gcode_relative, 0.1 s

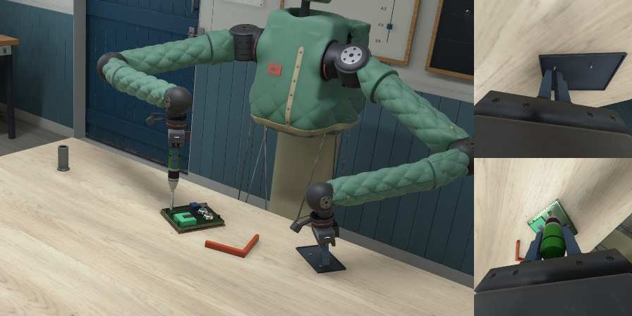R 699 -64 200, 0 0 -100, -74 -68 0, 36. L 628 476 30, -13 16 -98, -77 -64 0, 8. Base. Camera 2083 1066 898, -79 -51 -35, -57 82 9

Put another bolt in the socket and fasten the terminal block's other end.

T1 G91 G1 X0.0 Y0.0 Z0.0 A0.0 B0.0 C0.0 S26.2
T2 G91 G1 X0.0 Y0.0 Z0.0 A0.0 B0.0 C0.0 S9.0
